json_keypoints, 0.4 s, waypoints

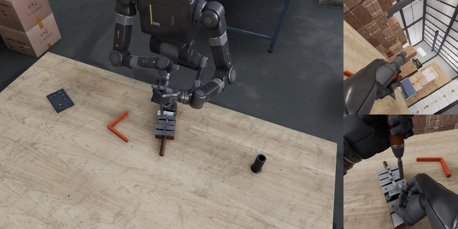R 344 153 48, 27 62 -74, 92 -38 1, 0, tips 19 40 106, 19 50 107, 7 45 64, -11 42 58, -22 42 52. L 396 86 233, -25 -95 21, -97 24 -8, 0, tips 67 -95 79, 22 -32 70, 5 -30 61, -11 -29 59, -29 -50 72. Base. Camera 1167 517 1083, -58 -25 -77, -40 91 1
{"right": {"points": [312.1, 78.7, 136.6, 334.9, 156.9, 48.0, 353.4, 149.2, 48.2], "thumb": [18.7, 40.0, 105.7], "index": [19.5, 49.7, 106.8], "middle": [6.8, 44.9, 64.3], "ring": [-10.5, 42.1, 57.7], "little": [-21.5, 41.5, 51.7]}, "left": {"points": [425.6, 199.2, 208.3, 386.2, 88.0, 232.5, 405.6, 83.3, 234.0], "thumb": [66.6, -95.2, 78.7], "index": [21.6, -32.4, 69.8], "middle": [4.9, -29.7, 61.1], "ring": [-10.9, -28.6, 58.5], "little": [-29.4, -49.8, 72.1]}, "base": [0.0, 0.0, 0.000]}

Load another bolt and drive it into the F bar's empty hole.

{"right": {"points": [312.2, 78.8, 132.5, 334.9, 156.6, 43.4, 353.4, 148.9, 43.6], "thumb": [17.9, 42.8, 104.4], "index": [19.6, 47.6, 106.1], "ring": [-10.6, 42.2, 57.6], "little": [-21.0, 40.7, 52.5]}, "left": {"points": [439.4, 213.7, 201.8, 402.8, 103.4, 233.5, 422.3, 98.7, 233.2], "thumb": [64.4, -95.9, 79.6], "index": [22.2, -35.0, 64.0], "middle": [5.1, -32.7, 58.2], "ring": [-11.0, -30.7, 55.5], "little": [-29.4, -49.8, 71.7]}, "base": [-0.1, 0.2, 0.000]}
